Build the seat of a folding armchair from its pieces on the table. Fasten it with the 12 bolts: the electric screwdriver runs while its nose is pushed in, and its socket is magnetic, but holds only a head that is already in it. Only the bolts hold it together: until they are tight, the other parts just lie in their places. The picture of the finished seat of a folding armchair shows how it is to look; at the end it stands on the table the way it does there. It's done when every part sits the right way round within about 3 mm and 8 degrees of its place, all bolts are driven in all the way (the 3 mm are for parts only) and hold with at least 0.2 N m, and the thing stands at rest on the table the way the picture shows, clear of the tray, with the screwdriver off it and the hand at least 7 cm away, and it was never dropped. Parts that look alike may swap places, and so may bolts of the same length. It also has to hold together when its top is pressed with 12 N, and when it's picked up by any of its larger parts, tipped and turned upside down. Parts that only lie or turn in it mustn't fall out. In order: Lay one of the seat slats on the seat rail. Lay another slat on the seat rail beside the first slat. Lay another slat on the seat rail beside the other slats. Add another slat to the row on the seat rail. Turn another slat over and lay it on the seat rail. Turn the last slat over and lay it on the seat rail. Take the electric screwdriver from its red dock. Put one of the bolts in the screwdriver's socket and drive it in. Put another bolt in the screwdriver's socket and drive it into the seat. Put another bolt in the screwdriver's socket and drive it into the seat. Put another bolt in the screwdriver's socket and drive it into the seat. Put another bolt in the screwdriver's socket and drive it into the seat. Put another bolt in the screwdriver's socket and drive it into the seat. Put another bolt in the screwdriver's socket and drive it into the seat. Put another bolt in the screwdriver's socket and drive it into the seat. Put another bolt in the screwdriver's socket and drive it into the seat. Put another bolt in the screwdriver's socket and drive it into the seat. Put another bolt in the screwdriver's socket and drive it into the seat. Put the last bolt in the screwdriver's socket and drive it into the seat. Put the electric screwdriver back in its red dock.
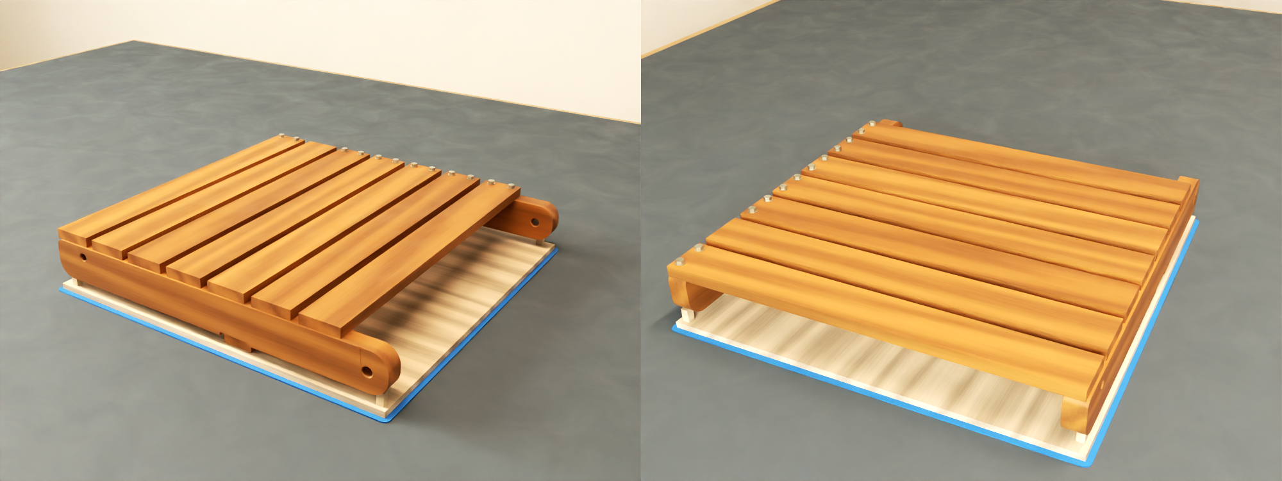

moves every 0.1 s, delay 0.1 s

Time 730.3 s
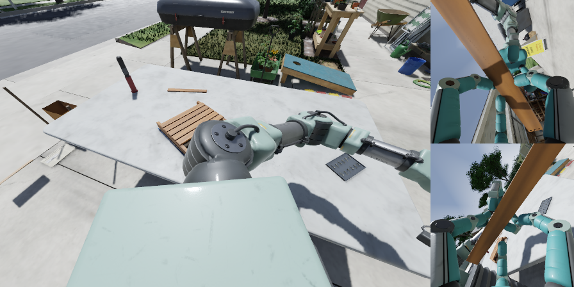C550 R615575224516488598502599512062t500461641i533520641m466520641e557600118 L616569228483500401499600500036t500530633i519485631m481485631e573578332 E585550

R502497513
R501497509
R500497506
hold
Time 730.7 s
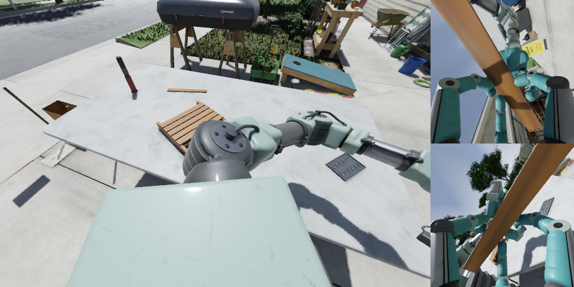C550 R616574228515488598502599512062t500461641i533520641m466520641e560600121 L616569228483500401499600500036t500530633i519485631m481485631e573578331 E585550

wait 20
Rt500501498i499499499m501499499
Rt500503499i497498499m504498499
R499499500500501500500t500506498i493496498m507496498
Rt500507498i491495497m509495497
